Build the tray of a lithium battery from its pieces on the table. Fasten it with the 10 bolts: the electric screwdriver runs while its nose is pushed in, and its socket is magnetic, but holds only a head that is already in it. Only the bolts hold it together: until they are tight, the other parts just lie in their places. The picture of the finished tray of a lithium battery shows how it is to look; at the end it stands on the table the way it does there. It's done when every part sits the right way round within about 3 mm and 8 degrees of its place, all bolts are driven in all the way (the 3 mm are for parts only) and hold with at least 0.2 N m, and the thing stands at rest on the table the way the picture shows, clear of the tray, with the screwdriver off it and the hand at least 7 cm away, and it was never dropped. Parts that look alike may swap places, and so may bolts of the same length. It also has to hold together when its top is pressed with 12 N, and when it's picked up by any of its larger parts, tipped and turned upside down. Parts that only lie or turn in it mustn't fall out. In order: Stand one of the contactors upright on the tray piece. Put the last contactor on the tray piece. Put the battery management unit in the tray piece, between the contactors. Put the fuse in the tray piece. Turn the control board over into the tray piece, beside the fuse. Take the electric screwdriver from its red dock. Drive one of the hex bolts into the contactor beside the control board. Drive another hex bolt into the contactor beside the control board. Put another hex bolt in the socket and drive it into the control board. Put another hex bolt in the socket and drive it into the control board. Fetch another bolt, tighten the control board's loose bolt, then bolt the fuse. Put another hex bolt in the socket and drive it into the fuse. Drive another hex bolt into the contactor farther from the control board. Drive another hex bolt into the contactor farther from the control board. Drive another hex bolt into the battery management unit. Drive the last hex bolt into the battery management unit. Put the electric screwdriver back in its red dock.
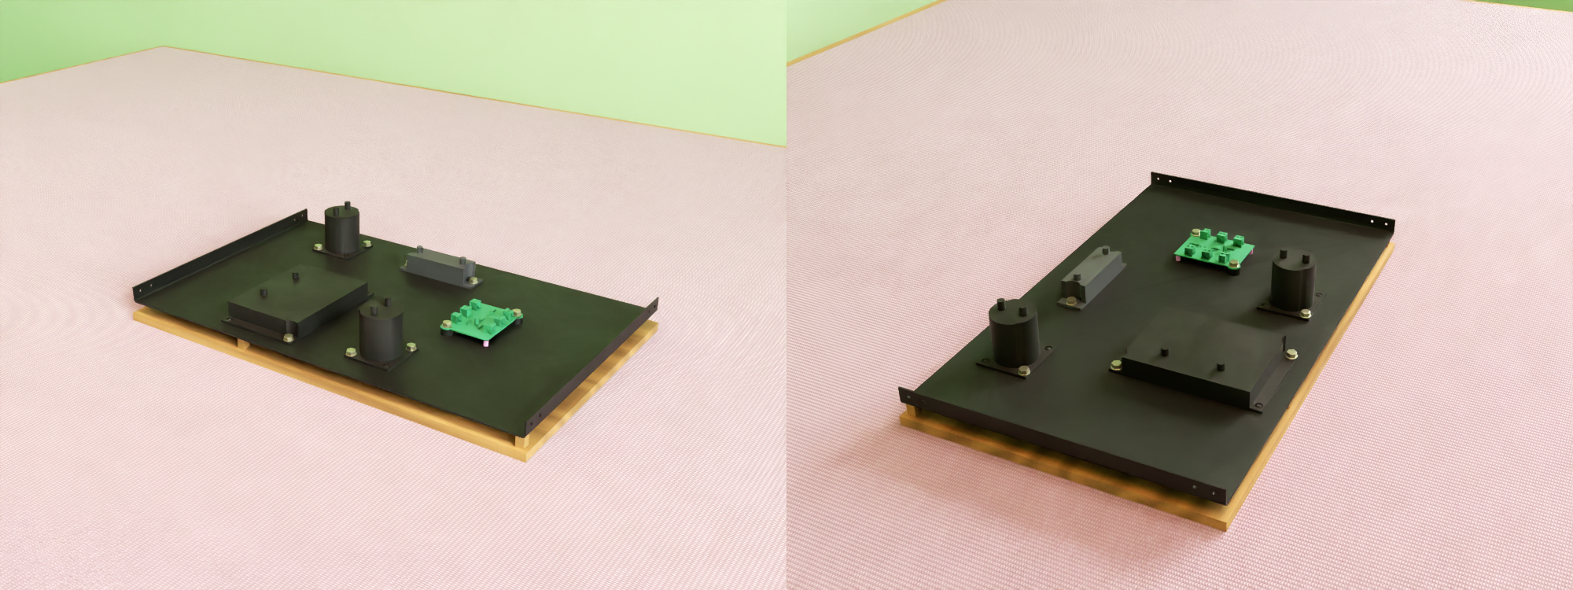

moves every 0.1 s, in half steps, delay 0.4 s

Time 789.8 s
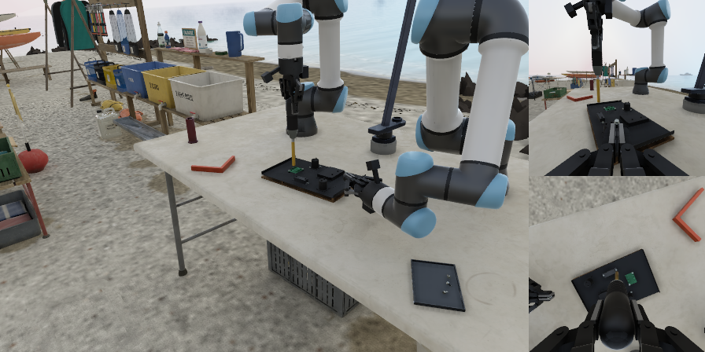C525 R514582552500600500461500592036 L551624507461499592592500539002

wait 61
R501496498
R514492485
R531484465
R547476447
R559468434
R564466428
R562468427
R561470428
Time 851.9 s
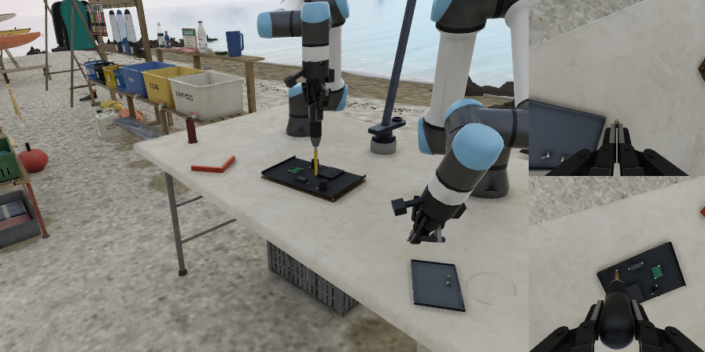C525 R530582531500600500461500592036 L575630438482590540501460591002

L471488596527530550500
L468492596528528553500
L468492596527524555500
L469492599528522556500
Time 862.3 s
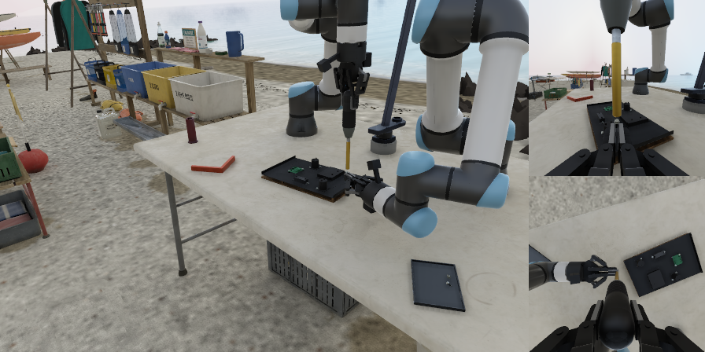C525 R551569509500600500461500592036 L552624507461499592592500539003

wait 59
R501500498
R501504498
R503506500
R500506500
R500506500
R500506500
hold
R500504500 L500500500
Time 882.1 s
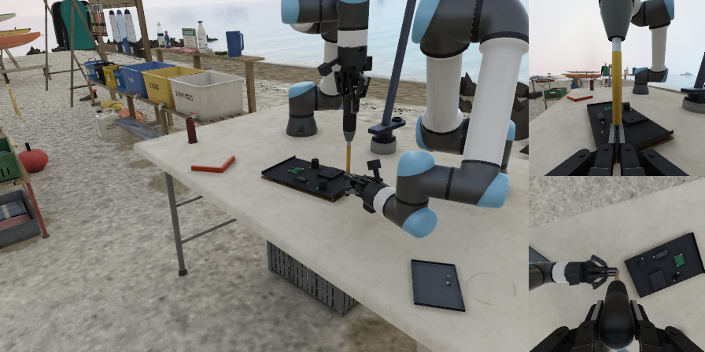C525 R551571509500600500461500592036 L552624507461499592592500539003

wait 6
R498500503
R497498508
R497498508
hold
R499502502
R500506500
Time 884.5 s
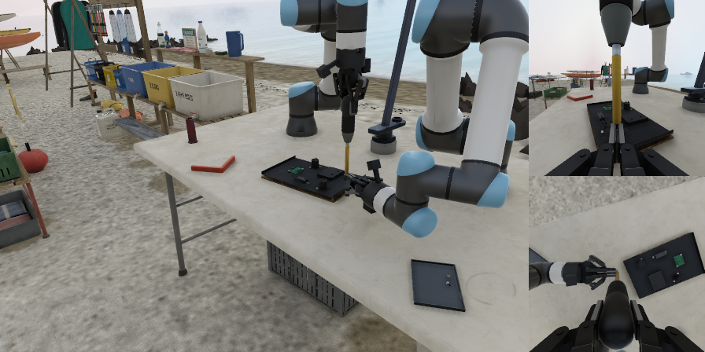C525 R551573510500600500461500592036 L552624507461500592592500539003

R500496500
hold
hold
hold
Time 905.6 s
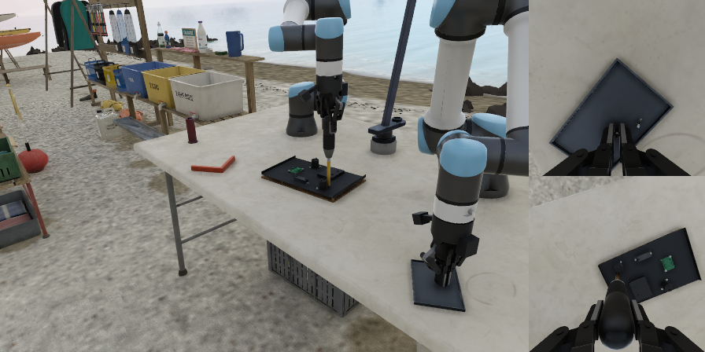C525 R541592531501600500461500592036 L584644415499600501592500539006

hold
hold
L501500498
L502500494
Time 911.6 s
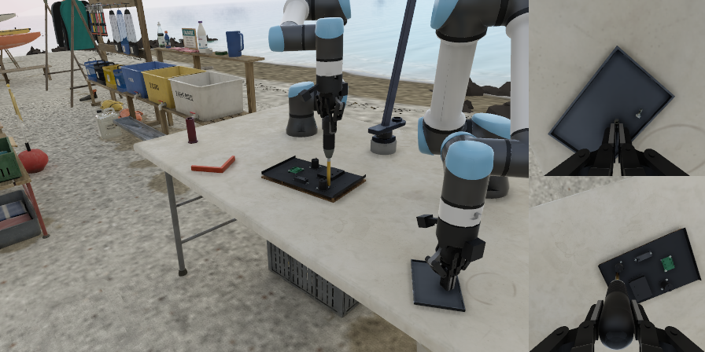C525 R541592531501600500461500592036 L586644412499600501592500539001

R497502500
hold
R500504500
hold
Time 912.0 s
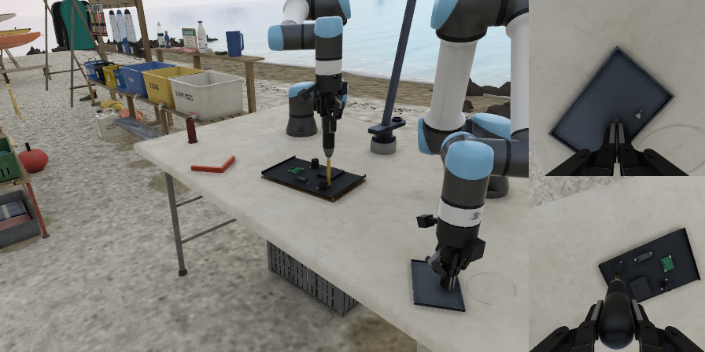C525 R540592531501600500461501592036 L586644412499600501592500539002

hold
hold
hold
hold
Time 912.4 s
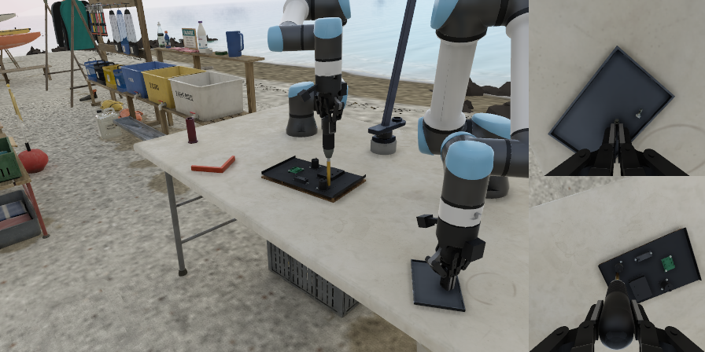C525 R540592531502600500461501592036 L586644412499600501592500539002

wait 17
R498500499
R498496499 L500502500
R497494500 L500504500
R497492500
L500502500
R498494499 L500498500
R498496499 L500490500500500500490
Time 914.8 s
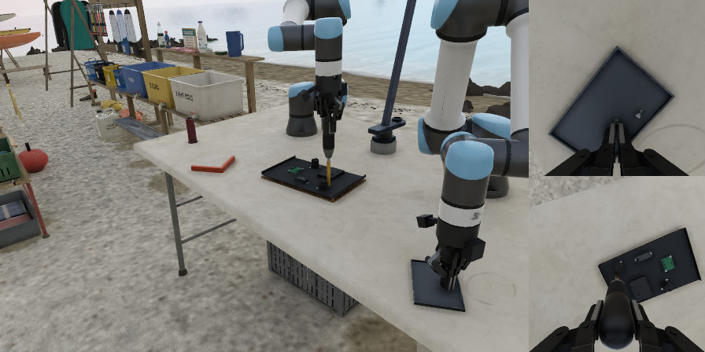C525 R540592531502600500461501592036 L586644412499600501592500539002

R498500499 L500482500
R498502499 L500478500
R497502500 L500474500
R497502500 L500476500
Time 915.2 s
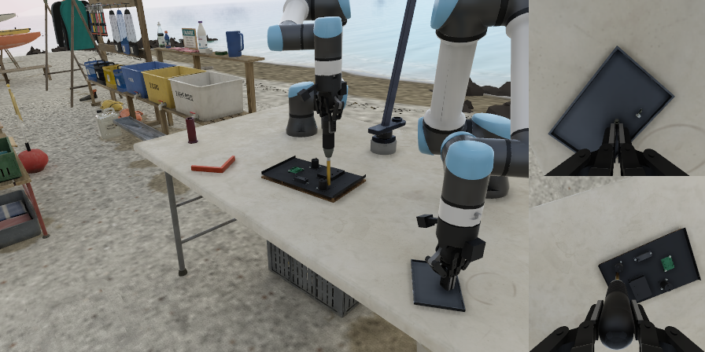C525 R540592531502600500461501592036 L586643412499600501592500539002

L500482500
L500488500
hold
hold
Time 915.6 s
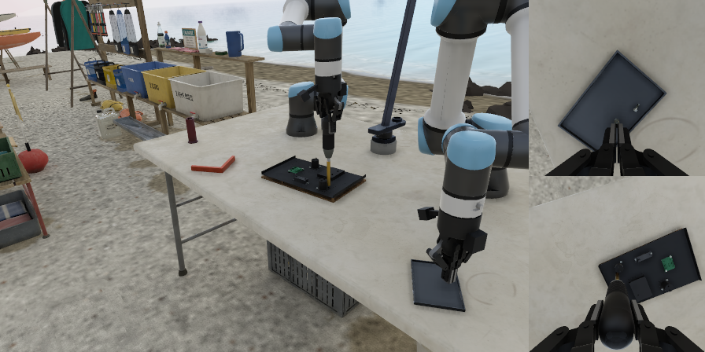C525 R540592531502600500461501592036 L586638412499600500592500539002

hold
hold
hold
hold
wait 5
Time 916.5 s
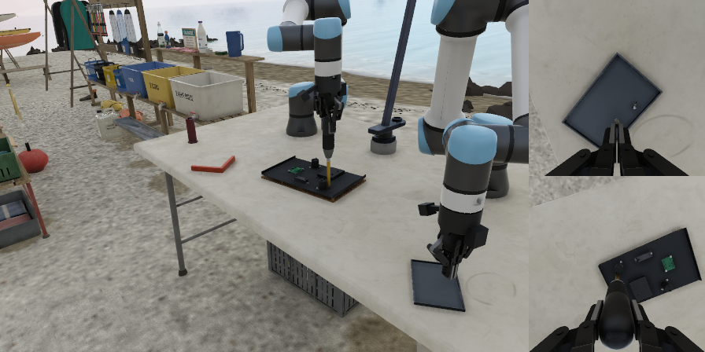C525 R540592531502600500461501592036 L586636412499600501592500539002

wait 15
R500500500
R500496500
R497494500
R496492499
hold
R497494500
R497496500
R497500500
R497502500
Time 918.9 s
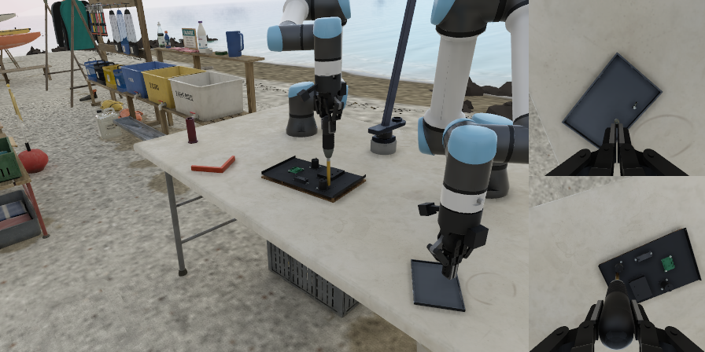C525 R540592531502600500461501592036 L586636412499600501592500539002

R497502500
R497502500
hold
hold
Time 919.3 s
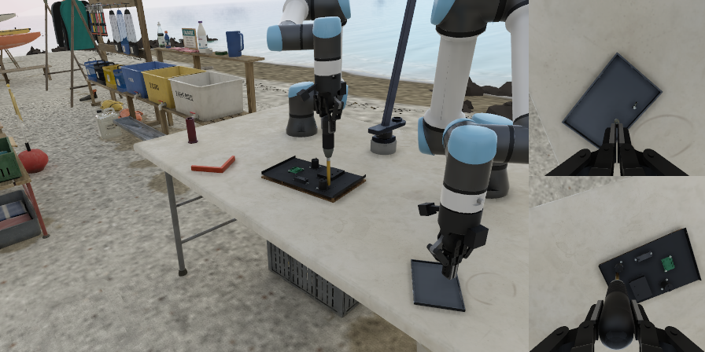C525 R540592531502600500461501592036 L586636412499600501592500539002

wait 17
R498500499
R498498499
R497494500
hold
R494492501
hold
hold
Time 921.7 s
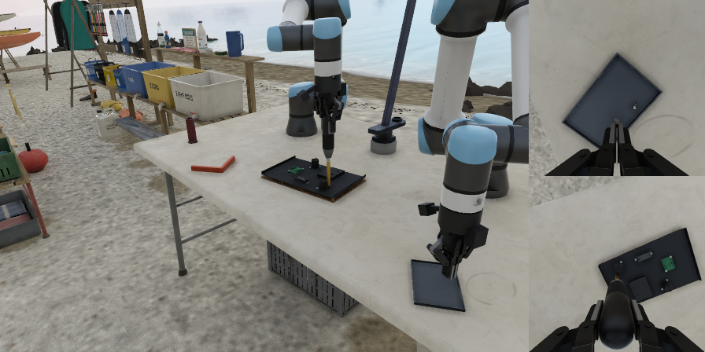C525 R540592531502600500461501592036 L586636412499600501592500539002

R497498500
R497502500
R496502499
R496502499
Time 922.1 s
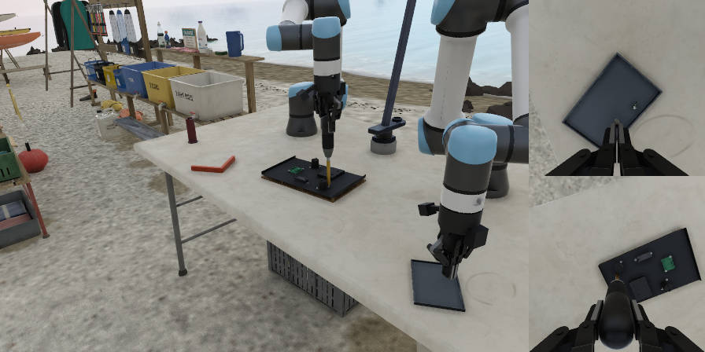C525 R540592531503600500461501592036 L586636412499600501592500539002

hold
hold
hold
hold
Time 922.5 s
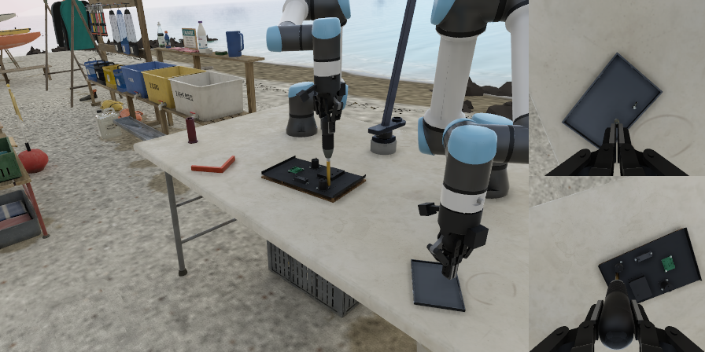C525 R540592531503600500461501592036 L586636412499600501592500539002

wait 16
R497500500
R497496500
R497494500
R496492499
R494492501
hold
R496496499
R496500499
R496502499
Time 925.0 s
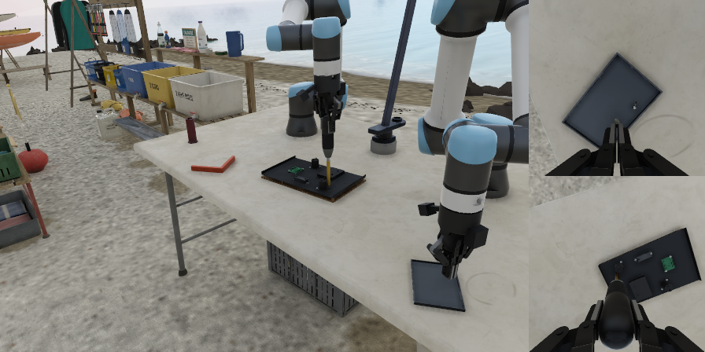C525 R540592531503600500461501592036 L586636412499600501592500539002

R494502501
R494502501
hold
hold
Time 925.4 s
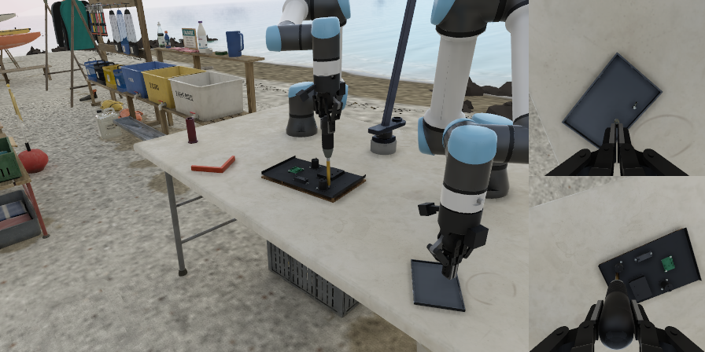C525 R539592531503600500461501592036 L586636412499600501592500539002

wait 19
R497498500
R497494500
R494492501
hold
R493494500
hold
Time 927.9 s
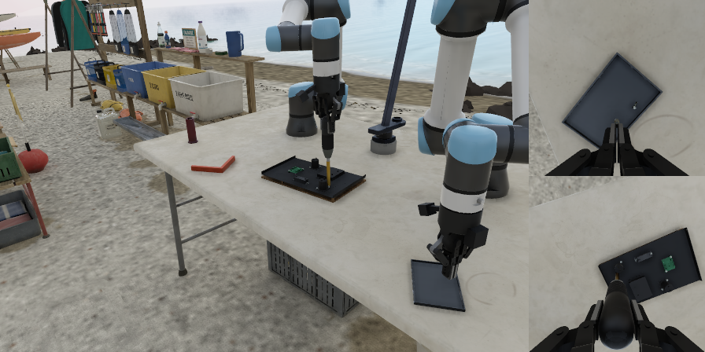C525 R539592531503600500461501592036 L586636412499600501592500539002

R494498501
R496500499
R496502499
R496502499
R494502501
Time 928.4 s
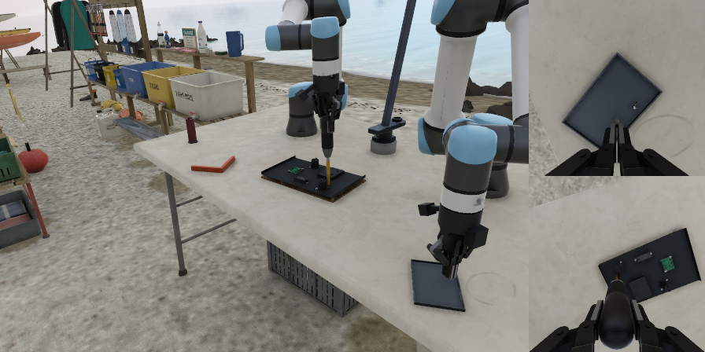C525 R539592531503600500461501592036 L586636412499600501592500539002

hold
hold
hold
hold
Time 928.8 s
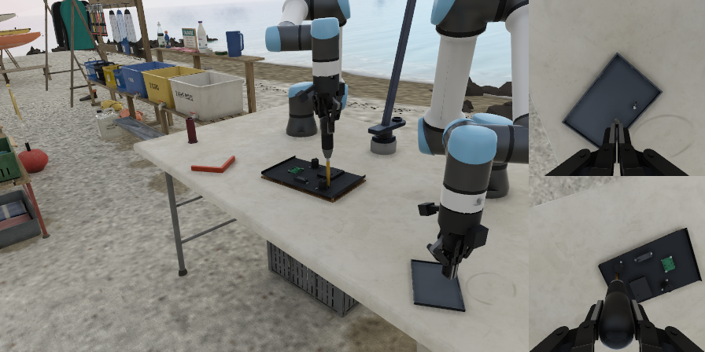C525 R539592531503600500461501592036 L586636412499600501592500539002

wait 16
R497498500
R497494500
R496492502
hold
R496494502
hold
R496498502
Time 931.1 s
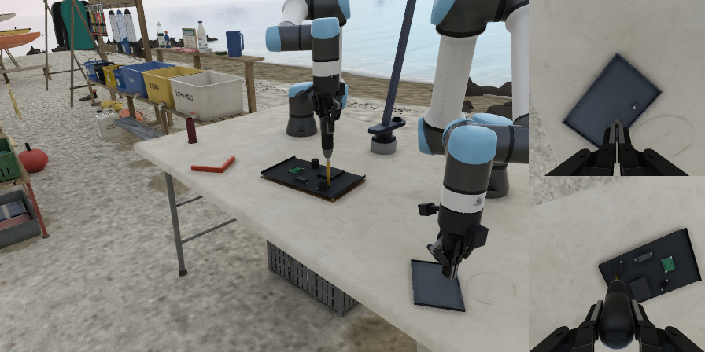C525 R539592531503600500461501592036 L586636412499600501592500539002

R494500501
R494502501
R496502499
hold
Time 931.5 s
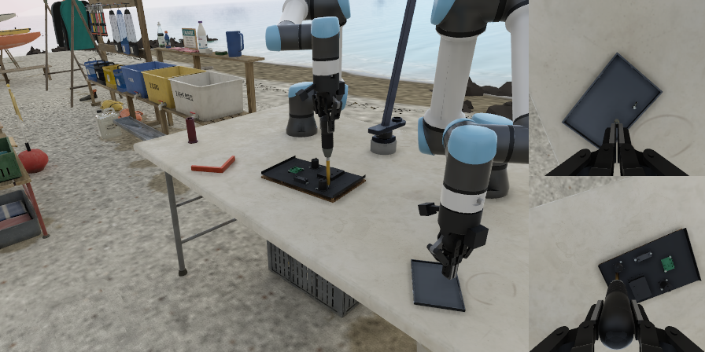C525 R539592531503600500461502592036 L586636412499600501592500539002

R496500499
hold
hold
hold
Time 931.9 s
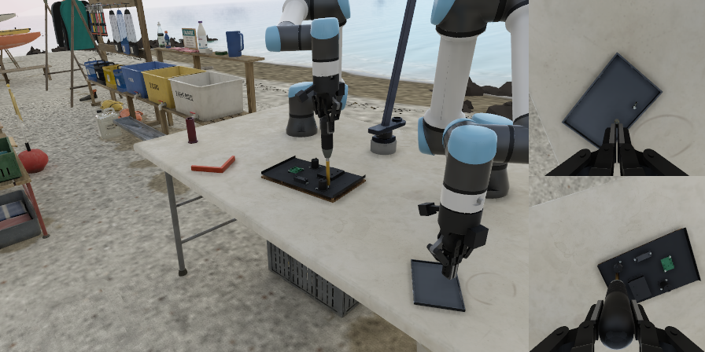C525 R539592531503600500461501592036 L586636412499600501592500539002

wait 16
R496498499
R496494499
R497492498
R498492496
hold
hold
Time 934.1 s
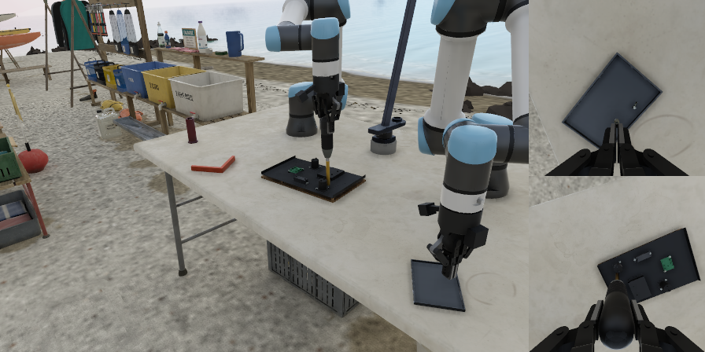C525 R539592531503600501461501592036 L586636412499600501592500539002

R497498498
R497500498
R497502498
R497502498
hold
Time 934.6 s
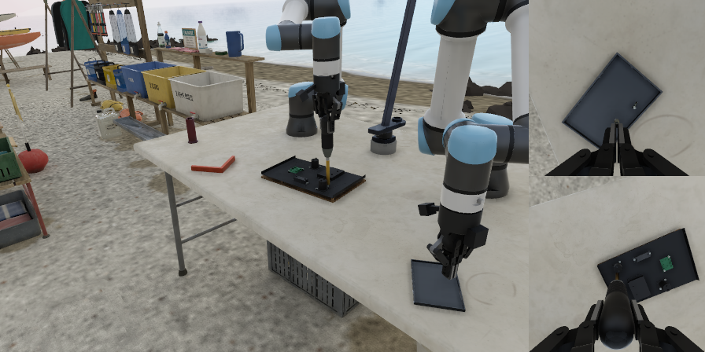C525 R539592531503600501461500592036 L586636412499600501592500539002

hold
hold
hold
hold
hold
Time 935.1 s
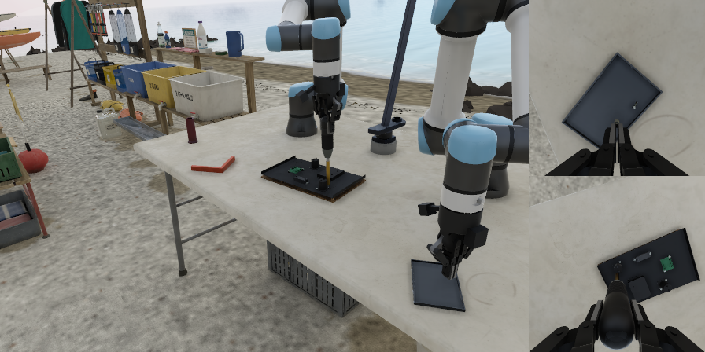C525 R539592531503600501461500592036 L586636412499600501592500539002

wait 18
R496496499
R497494498
R498492496
R499492494
hold
hold
R497500498
R497502498
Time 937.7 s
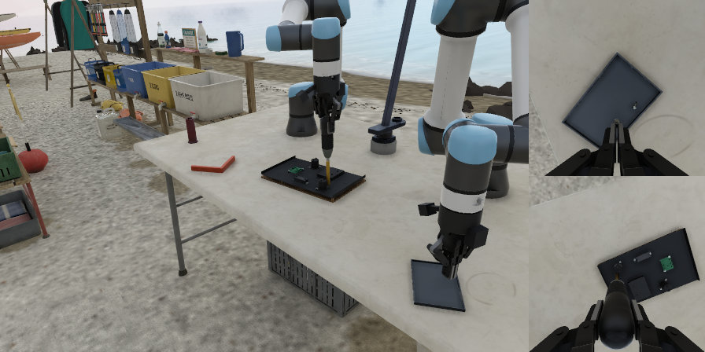C525 R539592531503600501461500592036 L586636412499600501592500539002

R497502500
R497500500
R497500500
hold
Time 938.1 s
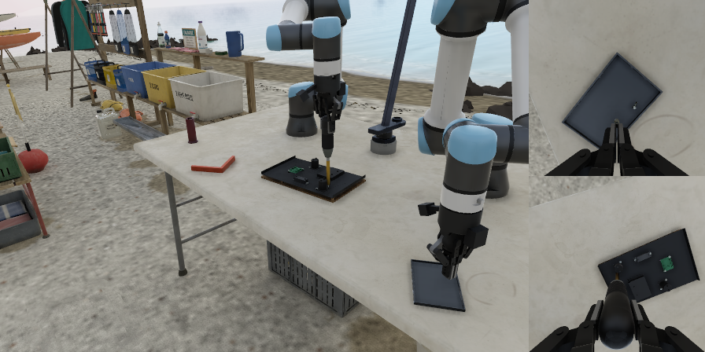C525 R539592530502600500461501592036 L586636412499600501592500539002

hold
hold
hold
hold
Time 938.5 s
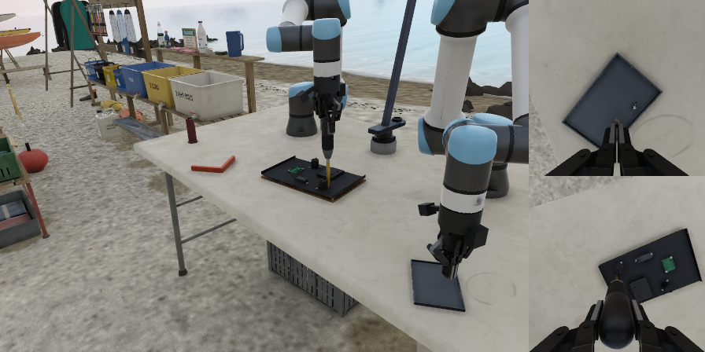C525 R539593530502600500461501592036 L586636412499600501592500539002

hold
hold
hold
hold
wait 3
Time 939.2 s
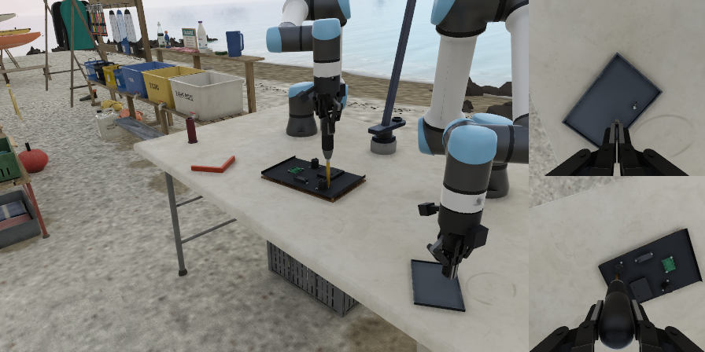C525 R539593531502600500461501592036 L586636412499600501592500539002

hold
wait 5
L499498502502500501500
R497498500 L495488514506500505500
R497502500 L487478530512500507500
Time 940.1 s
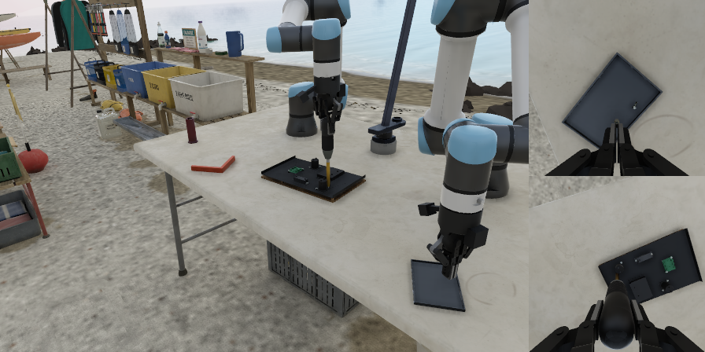C525 R539593530502600500461501592036 L586636412499600501592500539002

R497504500 L480480557526500509500
R497506500 L475486584536500515500
R499508502 L471492596544500518500
R499510502 L468496596546500519500
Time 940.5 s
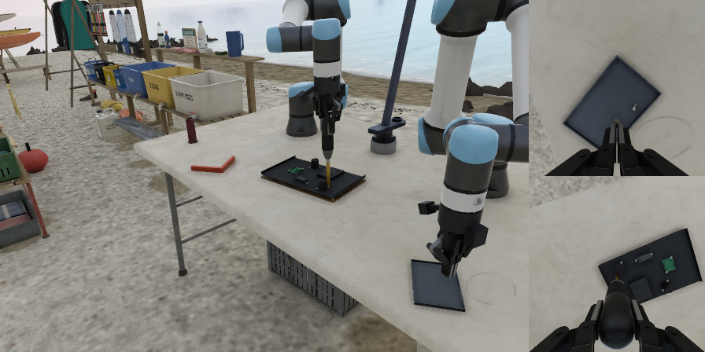C525 R539593531502600500461501592036 L585634414497600504592501539002

R499508502 L464494598547500520500
L463492600547500520500
L460488605547500520500
L458486606547500520500
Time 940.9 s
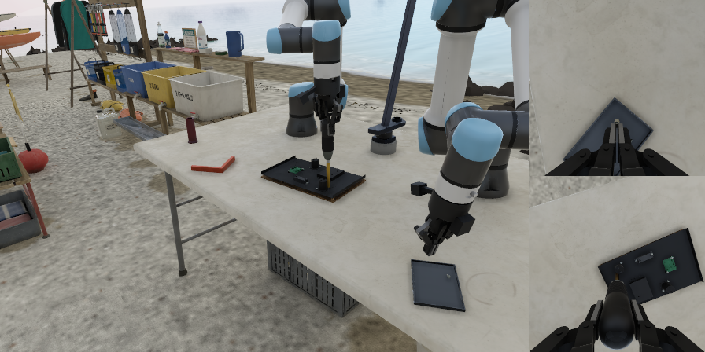C525 R539594531502600500461501592036 L580632429489596526592501539002

R499508502 L458488603547500520500
L459490599547500520500
L462490599547500520500
L464488598547500520500
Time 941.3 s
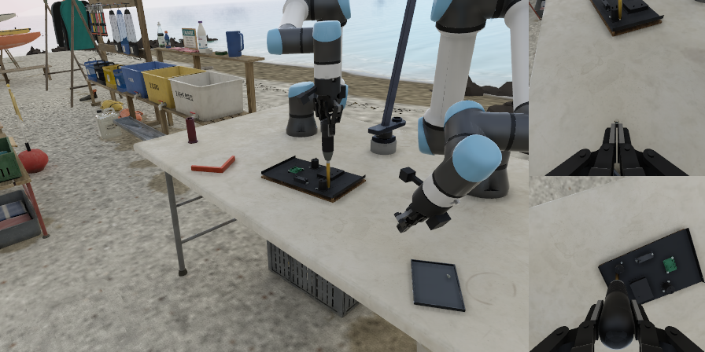C525 R540594531502600499461501592036 L572630451476580556592501539002

L466488599548500519500
R497508500 L467488598546500519500
L468490593546500519500
R499510502 L469492589544500518500
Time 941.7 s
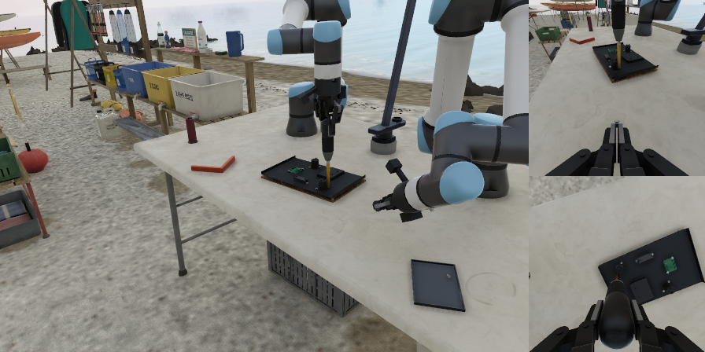C525 R540594531502600499461501592036 L563628473467553578592501539002

L474494568534498515500
L481496548523498509507
L492500524512500504500
L497500508
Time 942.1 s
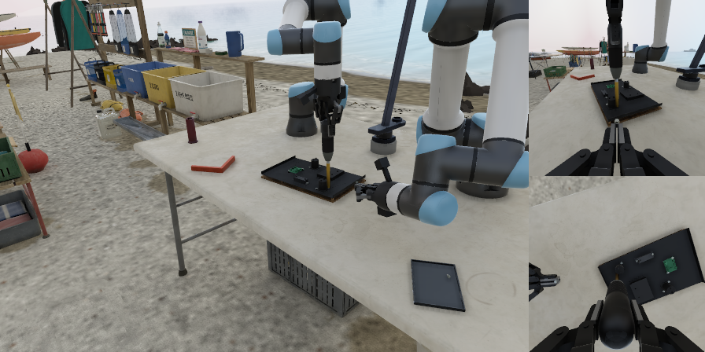C525 R540595531502600499461501592036 L555625497462515591592500538002

L500500500502500501500
hold
hold
hold
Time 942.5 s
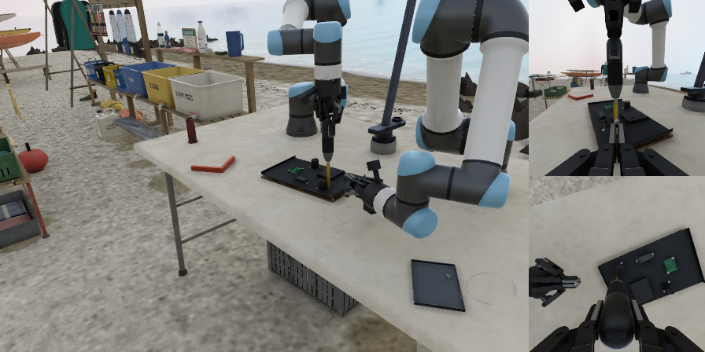C525 R540595531502600499461501592036 L551624506461500592592500539002

hold
hold
hold
hold
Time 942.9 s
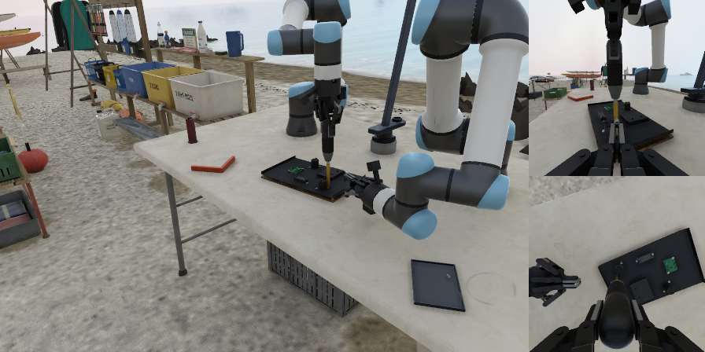C525 R540595531502600499461501592036 L551624506461499592592500539002

hold
hold
hold
hold
